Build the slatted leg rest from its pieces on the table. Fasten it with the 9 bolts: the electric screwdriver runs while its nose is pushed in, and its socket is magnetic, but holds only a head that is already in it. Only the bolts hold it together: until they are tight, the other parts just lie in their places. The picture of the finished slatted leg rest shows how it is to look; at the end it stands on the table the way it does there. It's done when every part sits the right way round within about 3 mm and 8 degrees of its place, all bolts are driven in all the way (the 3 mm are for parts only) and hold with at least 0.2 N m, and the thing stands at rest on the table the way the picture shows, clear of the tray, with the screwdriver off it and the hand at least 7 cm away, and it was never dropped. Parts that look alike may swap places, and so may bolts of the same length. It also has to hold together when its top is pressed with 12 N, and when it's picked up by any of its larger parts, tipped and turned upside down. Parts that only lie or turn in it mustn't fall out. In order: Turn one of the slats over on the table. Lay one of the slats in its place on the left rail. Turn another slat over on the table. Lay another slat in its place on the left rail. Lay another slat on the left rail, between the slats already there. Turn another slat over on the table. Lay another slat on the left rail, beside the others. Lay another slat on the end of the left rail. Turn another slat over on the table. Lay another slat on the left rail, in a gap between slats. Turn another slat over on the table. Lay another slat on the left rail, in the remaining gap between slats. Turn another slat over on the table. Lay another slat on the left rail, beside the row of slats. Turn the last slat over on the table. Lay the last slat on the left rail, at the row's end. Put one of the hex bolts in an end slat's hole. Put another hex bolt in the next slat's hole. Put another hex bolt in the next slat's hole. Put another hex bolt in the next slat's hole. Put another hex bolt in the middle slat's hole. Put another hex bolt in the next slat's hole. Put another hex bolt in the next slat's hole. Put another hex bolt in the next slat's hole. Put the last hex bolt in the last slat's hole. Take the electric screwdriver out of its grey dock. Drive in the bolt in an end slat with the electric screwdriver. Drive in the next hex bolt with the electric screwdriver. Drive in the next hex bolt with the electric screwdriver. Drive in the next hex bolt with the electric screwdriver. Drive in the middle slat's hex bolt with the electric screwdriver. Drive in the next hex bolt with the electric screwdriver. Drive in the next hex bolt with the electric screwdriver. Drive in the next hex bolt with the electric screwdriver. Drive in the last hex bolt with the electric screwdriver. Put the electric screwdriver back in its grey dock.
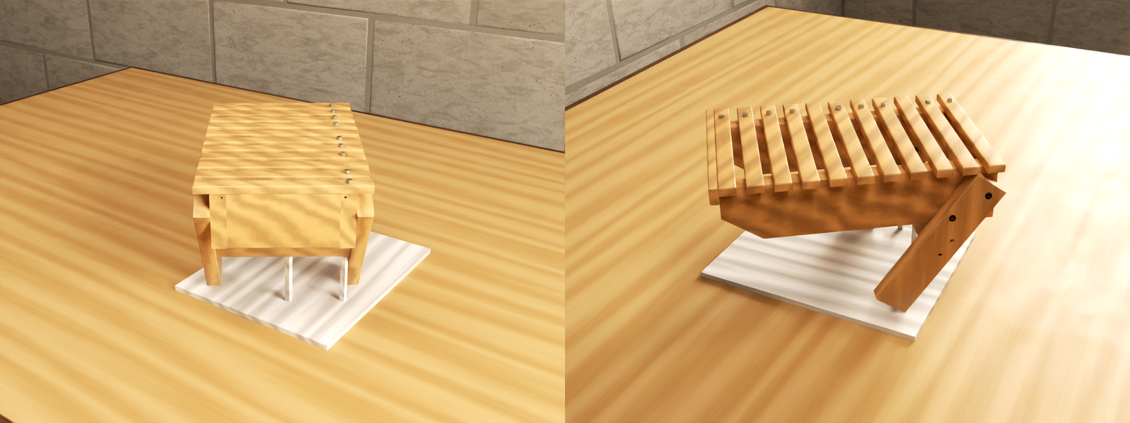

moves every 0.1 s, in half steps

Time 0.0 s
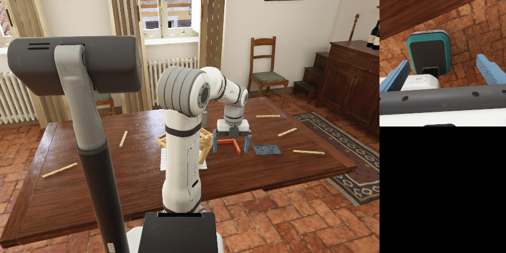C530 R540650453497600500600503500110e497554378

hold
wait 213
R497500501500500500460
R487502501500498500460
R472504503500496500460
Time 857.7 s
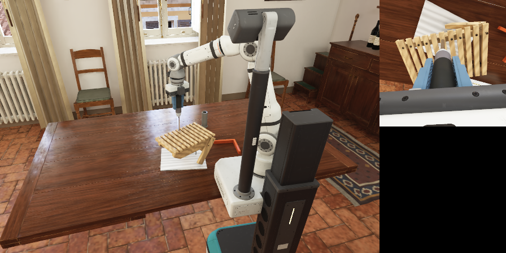C530 R485646542498600498583503556031e562558498

hold
hold
hold
hold
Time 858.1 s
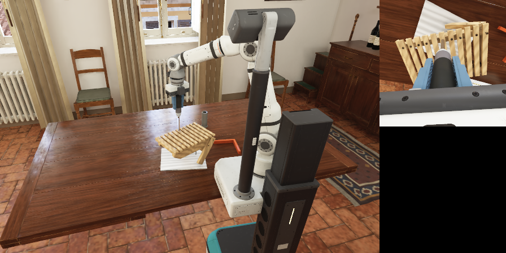C530 R485646542498600498583503556031e562558498

R500508500
hold
hold
hold
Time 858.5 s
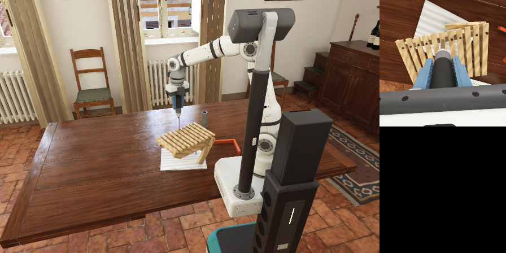C530 R485646542498600498583503556031e562558498

hold
hold
hold
hold
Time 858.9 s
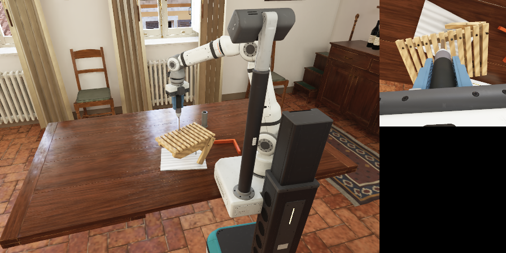C530 R485647542498600498583503556031e562558498

hold
hold
hold
hold
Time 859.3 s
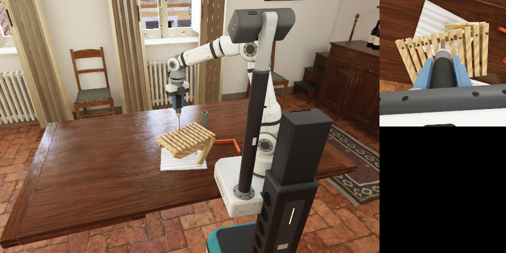C530 R485647542498600498583503556031e562558498

hold
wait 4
R498508499
hold
hold
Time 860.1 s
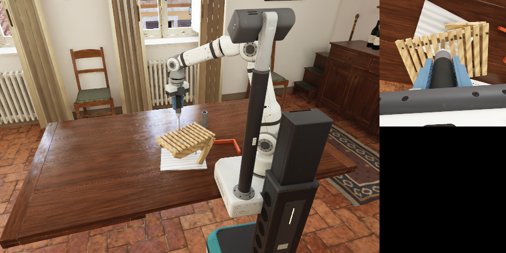C530 R485647542498600499583502556031e562558498

R500506500
hold
R500508500
hold
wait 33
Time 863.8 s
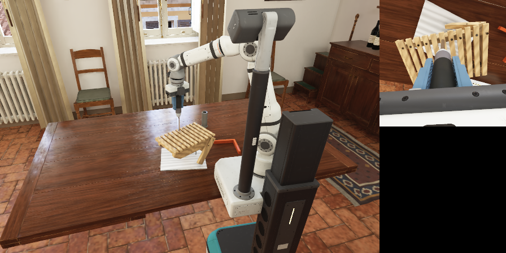C530 R485647542498600498583502556031e562558498

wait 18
R500500500
R502470501
R502442501
R503444499
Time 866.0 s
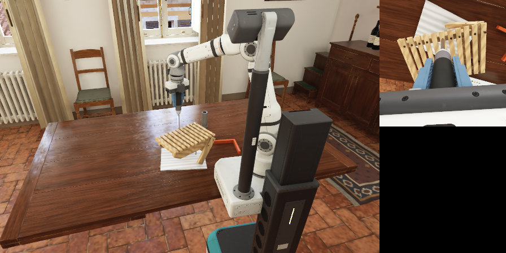C530 R485641542498600498583503556031e564558497

R502470501
R501496503
R504508505
R507518507
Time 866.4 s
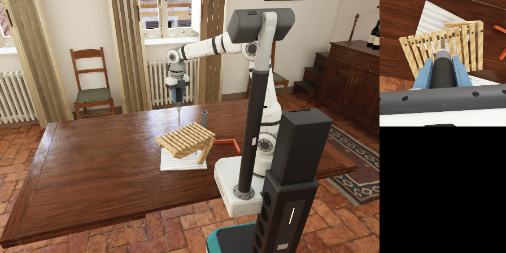C530 R486638543498600498583502556031e564558497

R510520509
R509518508
R507510504
hold
